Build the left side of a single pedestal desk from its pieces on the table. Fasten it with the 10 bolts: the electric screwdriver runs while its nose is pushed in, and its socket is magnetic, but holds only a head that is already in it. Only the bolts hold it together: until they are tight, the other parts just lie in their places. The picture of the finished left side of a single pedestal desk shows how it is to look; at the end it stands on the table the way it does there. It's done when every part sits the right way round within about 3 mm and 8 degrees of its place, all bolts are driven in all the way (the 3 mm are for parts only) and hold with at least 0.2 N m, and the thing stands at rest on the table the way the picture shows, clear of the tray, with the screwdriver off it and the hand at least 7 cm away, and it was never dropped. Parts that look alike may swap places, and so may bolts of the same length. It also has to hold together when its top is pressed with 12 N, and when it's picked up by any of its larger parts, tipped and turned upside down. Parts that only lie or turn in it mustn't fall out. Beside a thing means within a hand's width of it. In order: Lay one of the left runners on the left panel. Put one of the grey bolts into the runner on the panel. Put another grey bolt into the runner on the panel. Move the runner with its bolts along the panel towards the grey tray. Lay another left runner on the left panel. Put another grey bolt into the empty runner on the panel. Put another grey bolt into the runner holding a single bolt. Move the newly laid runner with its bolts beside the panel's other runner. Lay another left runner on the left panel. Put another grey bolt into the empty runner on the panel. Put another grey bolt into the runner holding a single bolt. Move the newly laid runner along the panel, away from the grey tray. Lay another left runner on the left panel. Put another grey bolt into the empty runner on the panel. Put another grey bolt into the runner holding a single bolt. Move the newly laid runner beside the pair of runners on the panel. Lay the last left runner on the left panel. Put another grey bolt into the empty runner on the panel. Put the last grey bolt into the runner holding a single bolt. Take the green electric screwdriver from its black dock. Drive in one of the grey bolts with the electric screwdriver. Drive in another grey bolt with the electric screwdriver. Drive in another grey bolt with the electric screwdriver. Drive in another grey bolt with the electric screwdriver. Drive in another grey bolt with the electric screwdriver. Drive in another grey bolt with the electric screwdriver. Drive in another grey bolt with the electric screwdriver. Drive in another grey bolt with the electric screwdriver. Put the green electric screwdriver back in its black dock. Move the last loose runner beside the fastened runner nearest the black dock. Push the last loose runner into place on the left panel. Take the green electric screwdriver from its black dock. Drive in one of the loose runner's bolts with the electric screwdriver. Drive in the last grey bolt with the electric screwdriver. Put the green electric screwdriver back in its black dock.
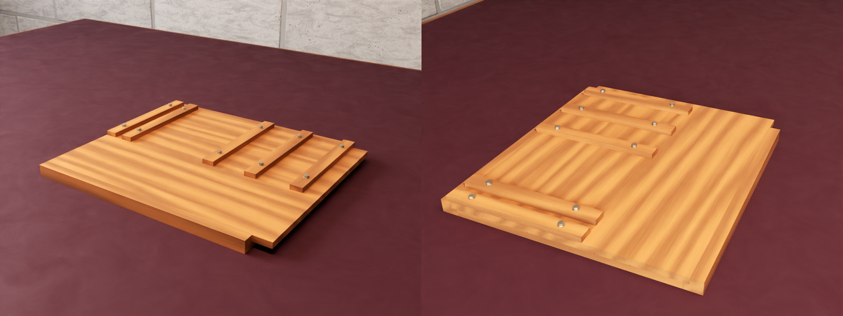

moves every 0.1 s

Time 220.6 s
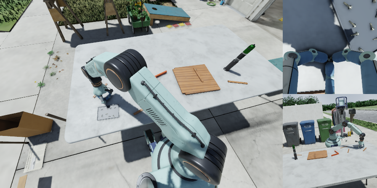C562 R429663320507595468426484435012t500486632i512507633m488507632e485558297 E486562

Rm504498501
Rt500505500i495497500
Rt500505500i495498500m504497500
Rt500501500i495498500m504497500
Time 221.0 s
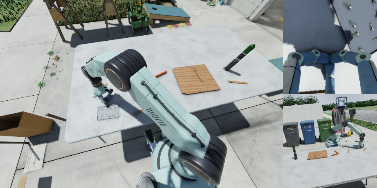C562 R429663320507595468426484435002t500491633i507504633m491505633e486558297 E486562

R500502499t500501499i498499498m503498498
Rt500503497i497498496m505497495
hold
Ri498499499
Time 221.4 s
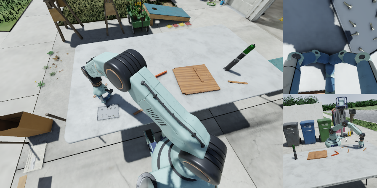C562 R429664320507595468426484435001t500491632i506503631m492505632e485558297 E486562

Ri499499500m504497497
hold
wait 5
Ri499500501m504496497
hold
